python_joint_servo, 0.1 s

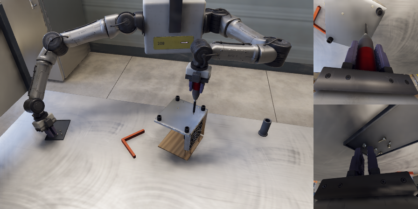R joints 29 80 -69 69 123 -48 -90, 363 -647 29, 19 29 -94, -84 55 0, 11. L joints 89 28 -82 115 92 -97 63, 434 62 338, 0 0 -100, 41 91 0, 34. Torso joints 371. Base. Camera 1281 -154 960, -77 4 -64, 6 100 -1
right.servo_j([0.511, 1.403, -1.201, 1.206, 2.148, -0.832, -1.573])
right.gripper.move(0.011)
left.servo_j([1.555, 0.486, -1.427, 2.003, 1.605, -1.698, 1.100])
left.gripper.move(0.034)
torso.move(0.371)
base.move(0.000, 0.000, 0.000)

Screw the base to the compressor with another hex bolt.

right.servo_j([0.507, 1.392, -1.200, 1.193, 2.148, -0.829, -1.580])
left.servo_j([1.553, 0.486, -1.428, 2.003, 1.603, -1.696, 1.099])
left.gripper.move(0.000)
